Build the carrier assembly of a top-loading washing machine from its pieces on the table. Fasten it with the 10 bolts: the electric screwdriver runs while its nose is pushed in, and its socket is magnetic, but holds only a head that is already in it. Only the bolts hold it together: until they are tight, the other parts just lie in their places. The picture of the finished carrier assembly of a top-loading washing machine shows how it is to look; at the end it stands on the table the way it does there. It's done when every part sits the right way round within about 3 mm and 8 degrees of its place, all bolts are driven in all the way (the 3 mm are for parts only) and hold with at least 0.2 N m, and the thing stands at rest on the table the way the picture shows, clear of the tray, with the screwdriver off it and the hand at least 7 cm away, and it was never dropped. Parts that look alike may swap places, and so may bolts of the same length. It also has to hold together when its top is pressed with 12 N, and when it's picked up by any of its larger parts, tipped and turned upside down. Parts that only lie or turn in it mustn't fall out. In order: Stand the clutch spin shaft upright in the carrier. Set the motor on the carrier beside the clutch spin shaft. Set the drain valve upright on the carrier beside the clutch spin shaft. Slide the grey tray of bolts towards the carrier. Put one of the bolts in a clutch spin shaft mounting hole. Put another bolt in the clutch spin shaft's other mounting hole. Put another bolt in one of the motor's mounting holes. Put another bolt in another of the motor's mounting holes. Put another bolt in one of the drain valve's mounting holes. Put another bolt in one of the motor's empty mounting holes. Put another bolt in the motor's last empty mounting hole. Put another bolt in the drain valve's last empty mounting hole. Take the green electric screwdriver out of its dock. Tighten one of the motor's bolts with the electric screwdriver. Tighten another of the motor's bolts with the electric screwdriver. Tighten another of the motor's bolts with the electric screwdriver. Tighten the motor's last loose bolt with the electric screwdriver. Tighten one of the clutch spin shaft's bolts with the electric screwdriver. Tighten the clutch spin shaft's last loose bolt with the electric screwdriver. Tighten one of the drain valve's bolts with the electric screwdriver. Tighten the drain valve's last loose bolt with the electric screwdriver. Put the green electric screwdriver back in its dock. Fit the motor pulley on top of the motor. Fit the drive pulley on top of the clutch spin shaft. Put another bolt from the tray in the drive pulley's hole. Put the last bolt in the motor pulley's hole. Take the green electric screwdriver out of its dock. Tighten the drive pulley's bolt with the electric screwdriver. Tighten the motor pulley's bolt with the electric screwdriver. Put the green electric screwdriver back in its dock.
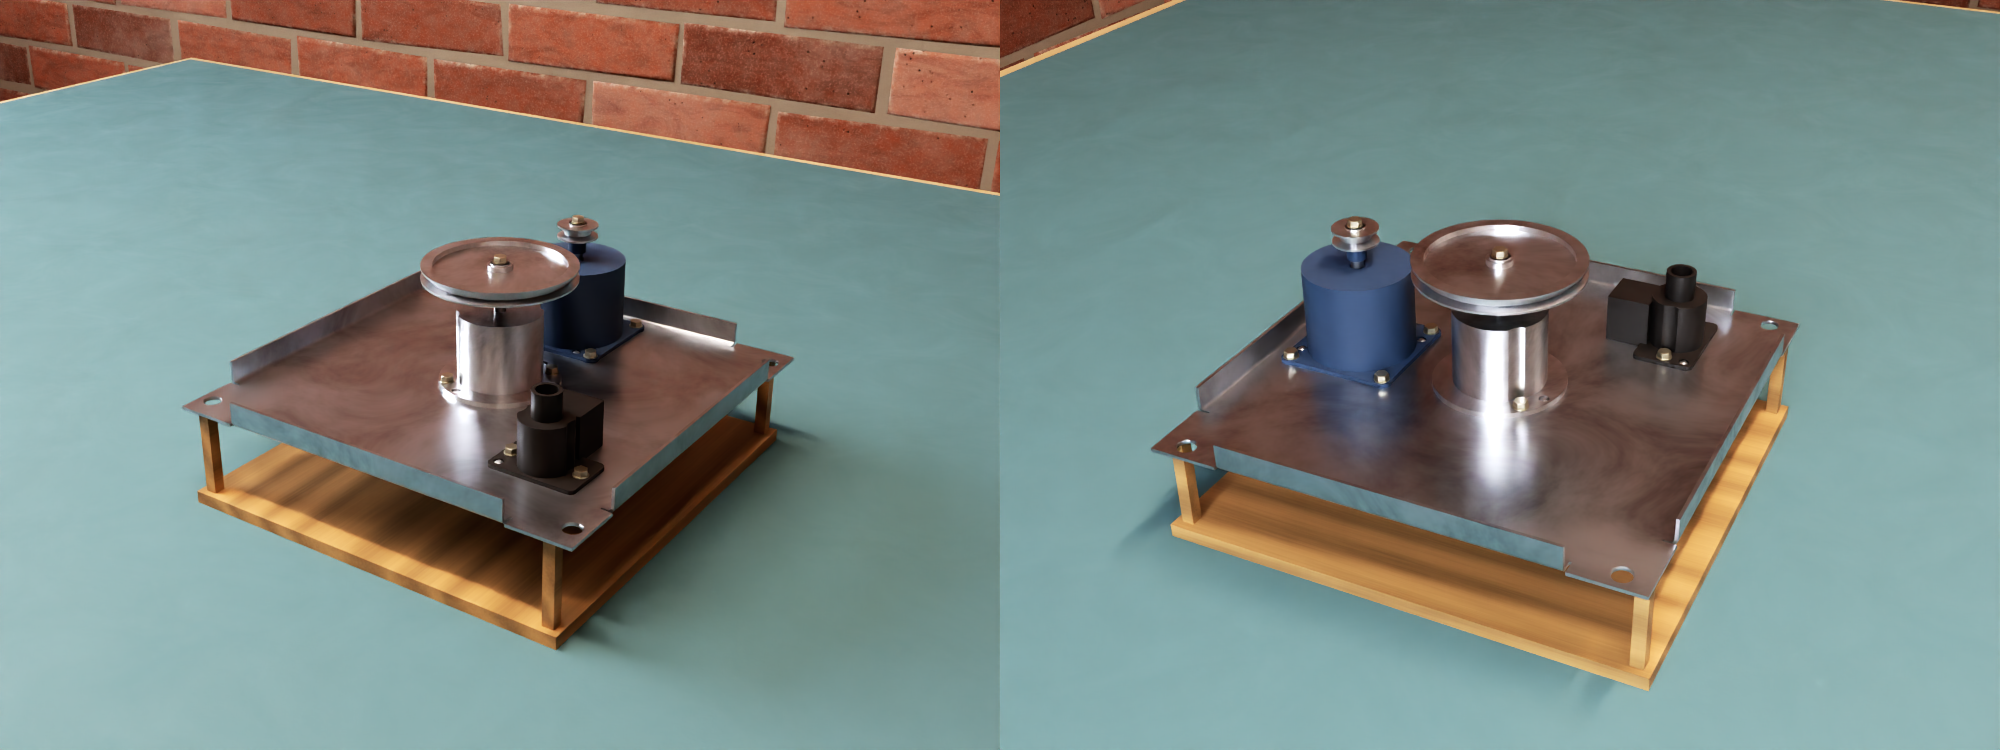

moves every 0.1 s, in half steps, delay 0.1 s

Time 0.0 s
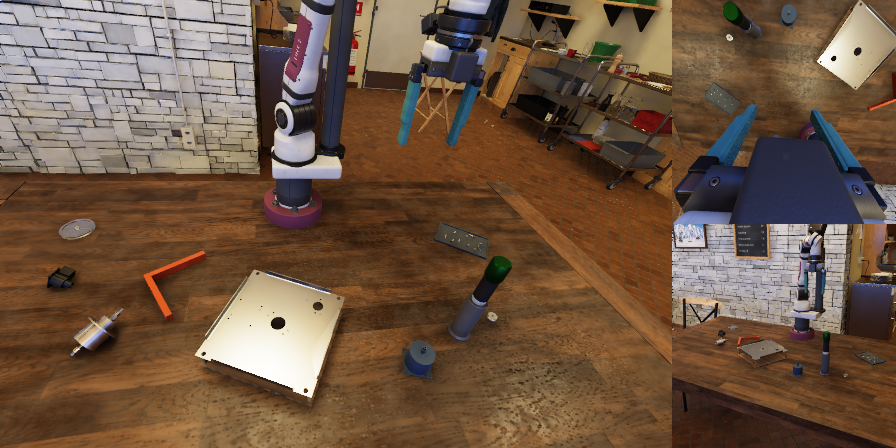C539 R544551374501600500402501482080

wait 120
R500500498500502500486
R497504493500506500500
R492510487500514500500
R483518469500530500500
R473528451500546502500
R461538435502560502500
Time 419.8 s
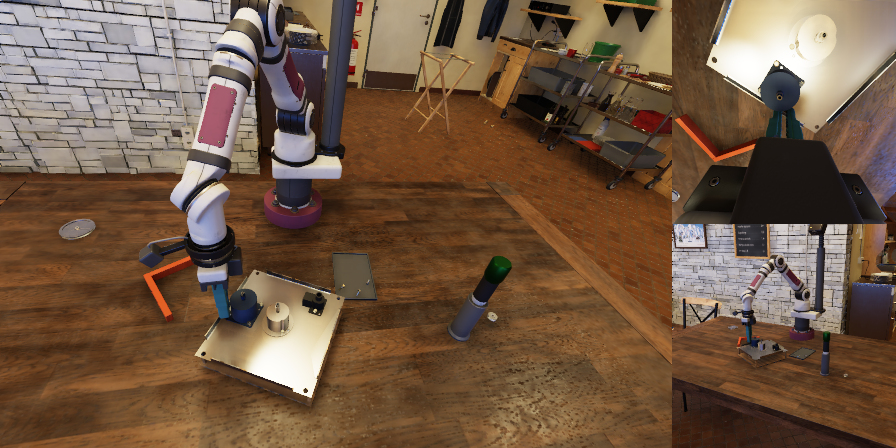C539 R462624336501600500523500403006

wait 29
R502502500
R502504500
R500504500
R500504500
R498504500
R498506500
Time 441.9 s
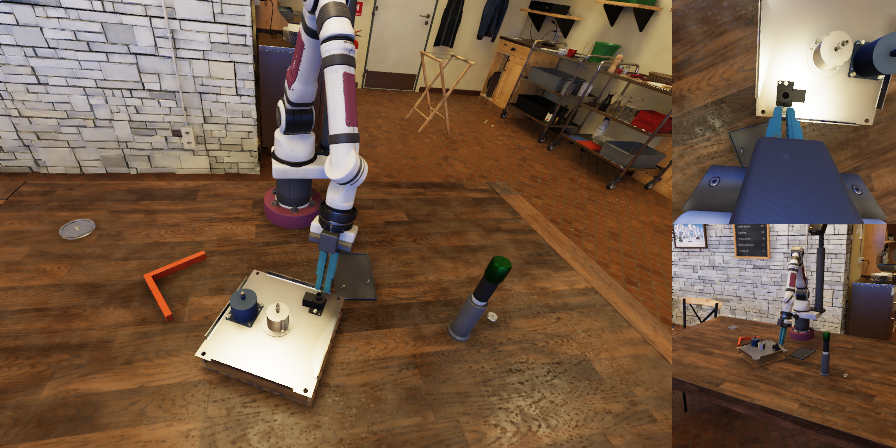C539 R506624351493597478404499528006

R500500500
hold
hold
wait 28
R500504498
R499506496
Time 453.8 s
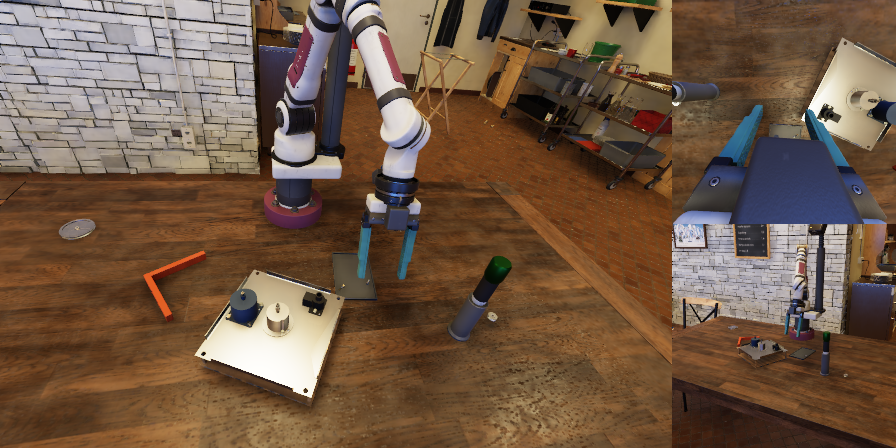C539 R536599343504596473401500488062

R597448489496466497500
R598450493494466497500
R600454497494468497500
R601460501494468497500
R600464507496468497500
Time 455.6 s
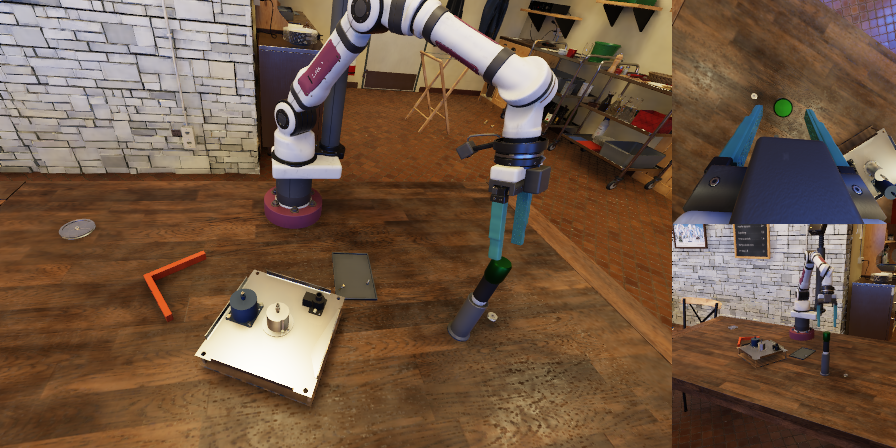C539 R580582344520594472419499441062

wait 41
R500500500500500500490
R500506500
R502516498
R507538497
R509556495
R507562493
R505560491
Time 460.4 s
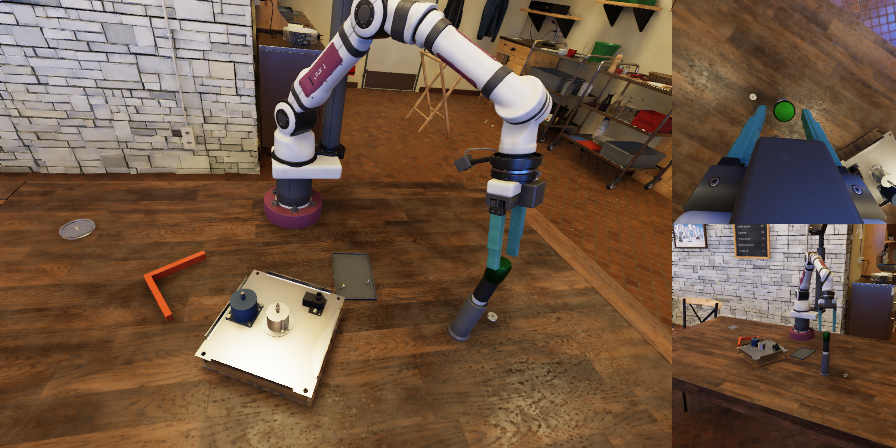C539 R582591343520594472419499441052

R503544492
R503524496
R502510498
hold
hold
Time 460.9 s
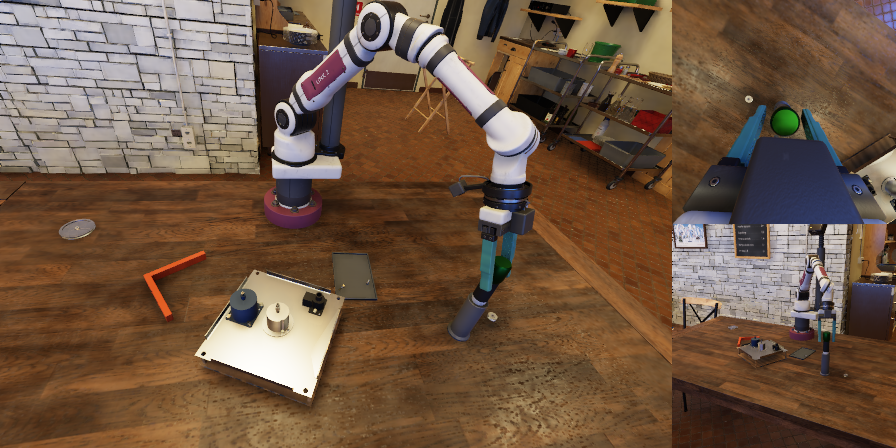C539 R582599342520594472419499442052

R500500500500500500460
R500500500500500500460
R500500500500500500460
R500500500500500500460
hold
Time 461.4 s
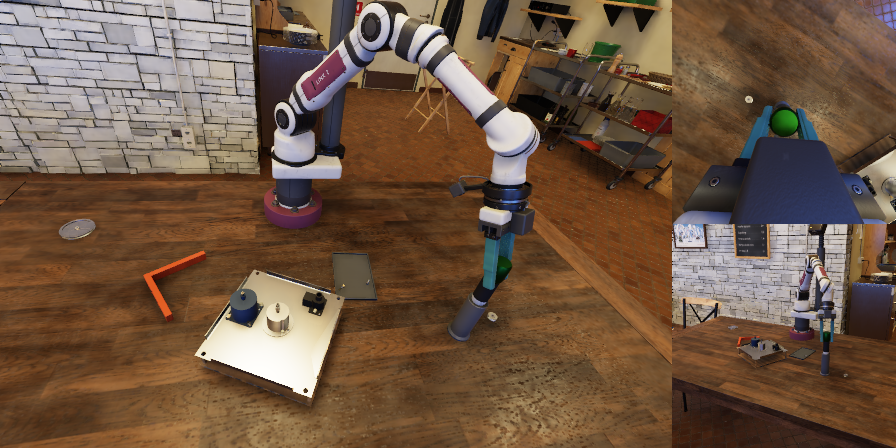C539 R583599342520594472419499442034

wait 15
R500498500
R500492500
R500482500
R498458500
R498434500
R498420500
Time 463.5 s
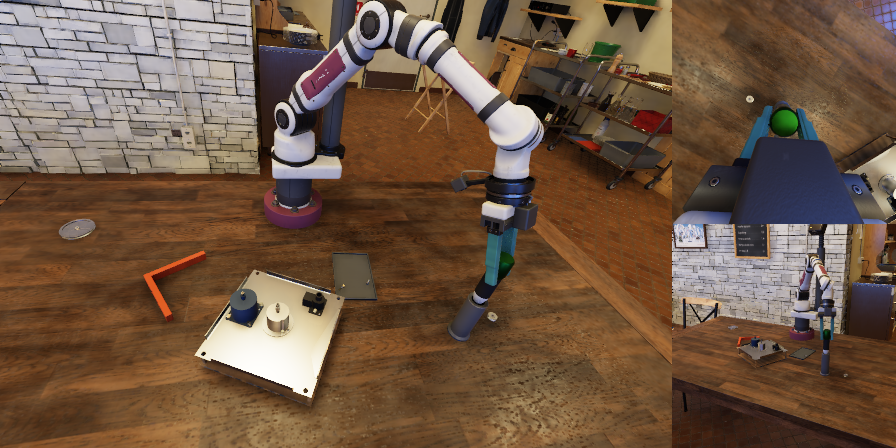C539 R582593342520594472419499441034

R498414498
R498416498
R500422498
R500442500
R502466500
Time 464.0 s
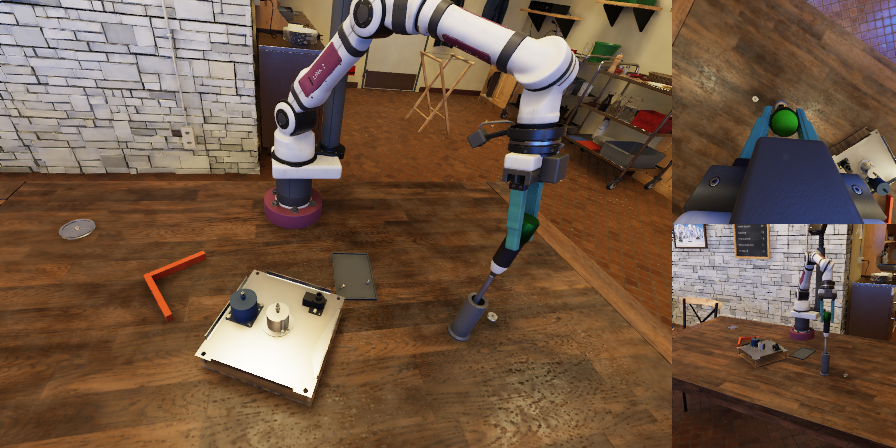C539 R582572342520594472419499441034

R502482498
hold
R500498500
hold
hold
hold
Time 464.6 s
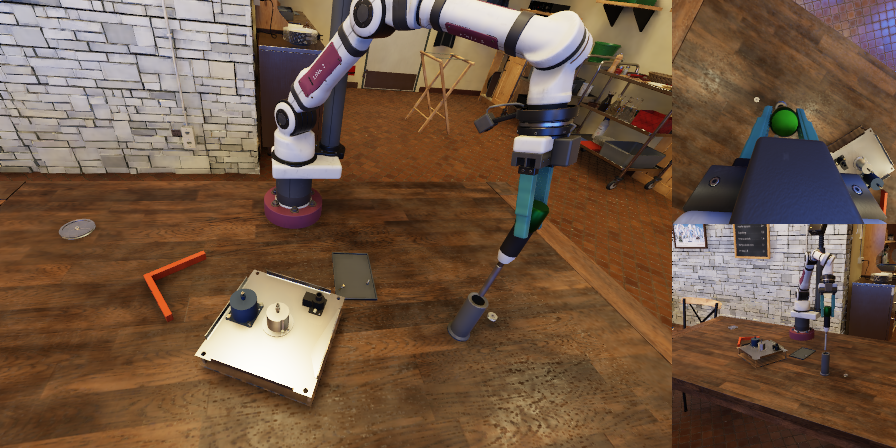C539 R582569342520594472419499441034

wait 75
R498498500
R496496497
R487490492500502500500
R471484481500506500500
R450478470500510500500
R431476463500514500500
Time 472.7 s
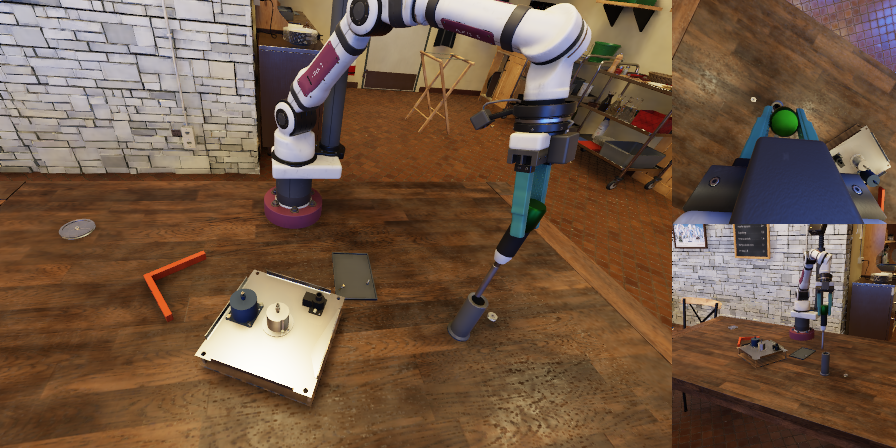C539 R576566338519594471417500444034

R417476459500516500500
R411480458500516500500
R407486459500518502500
R404492465500518502500
R403496471500518502500
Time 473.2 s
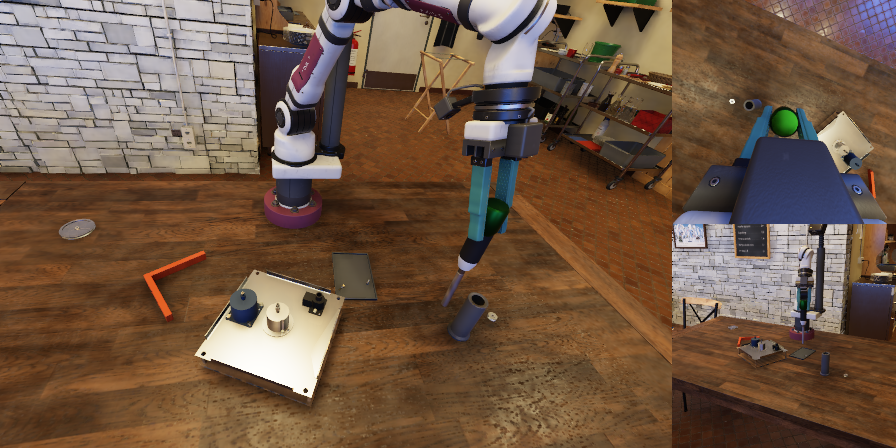C539 R552562327515594469409500457034

R402500477500518502500
R400504478500518502500
R402508481500518500500
R401510487500520500500
R398510490500520502500
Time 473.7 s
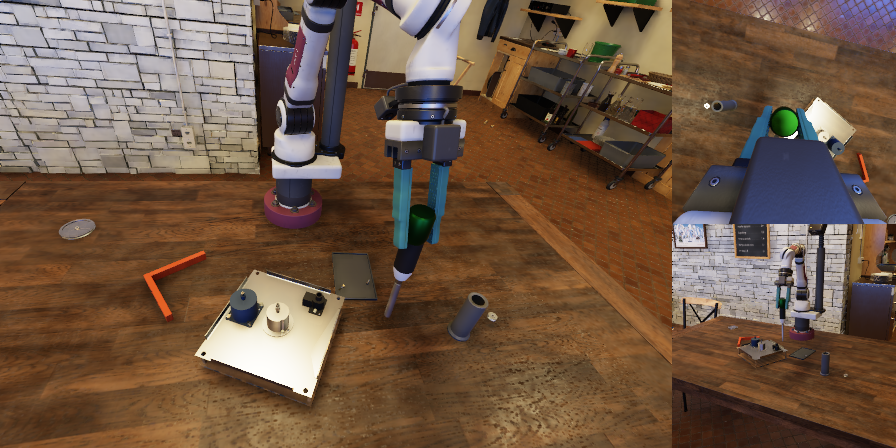C539 R526563322510594467404501473034

R397510496500518502500
R398514503502518502500
R400518507502520502500
R402524507500520502500
R403528509500520502500
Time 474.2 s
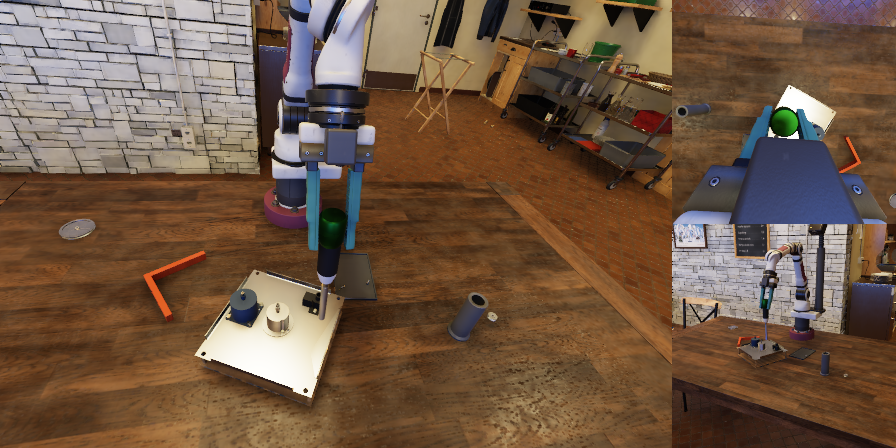C539 R502567322505594465401501488034

R406534516502518502500
R410540520502518502500
R419546524500518502500
R432546524500514502500
R452540521502510502500
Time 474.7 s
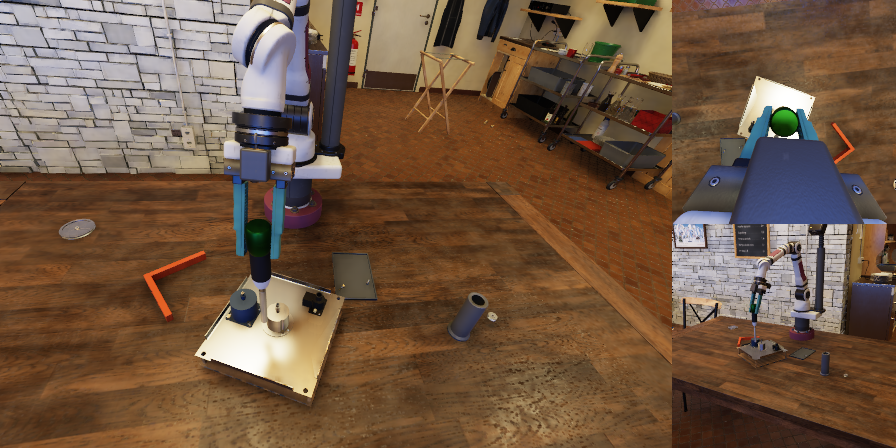C539 R477579327498593465400500505034

R471532516502508500500
R486520510
R493510505
hold
hold
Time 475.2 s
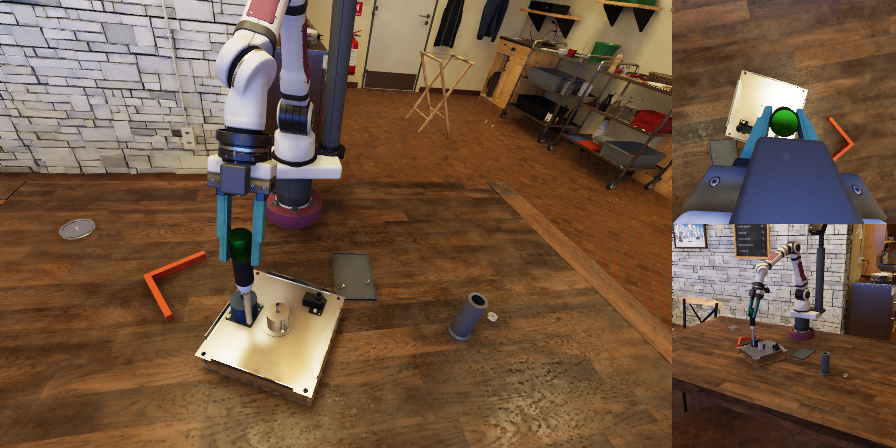C539 R473584329497594465400500509034

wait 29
R500500500
R500504502
R499508504
R499510504
R500510502
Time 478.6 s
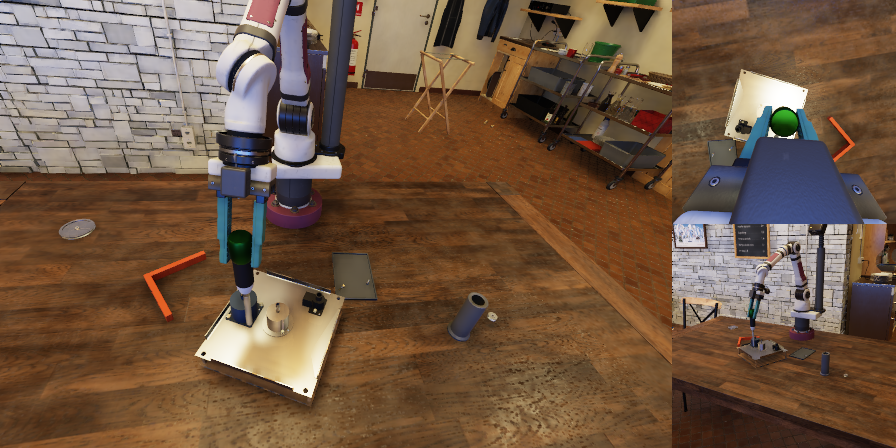C539 R473586330497594465400500509034

R500510500
R500510500
R500510500
R500512500
hold
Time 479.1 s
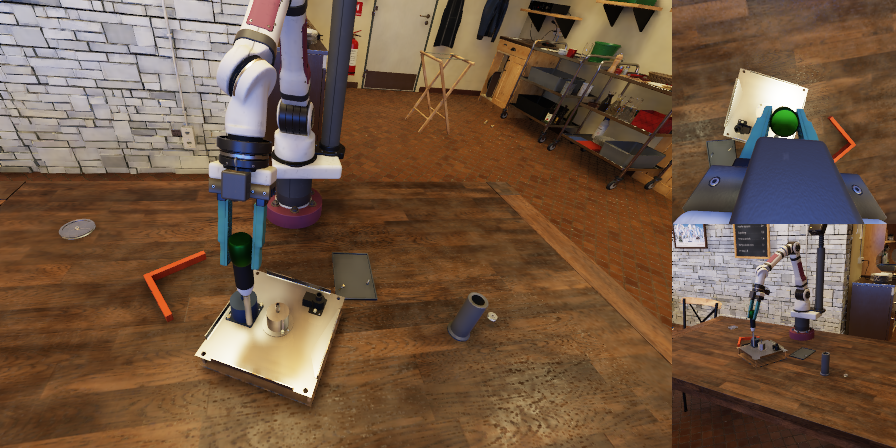C539 R473587330497594466400500509034

hold
R500512500
hold
R500512500
hold
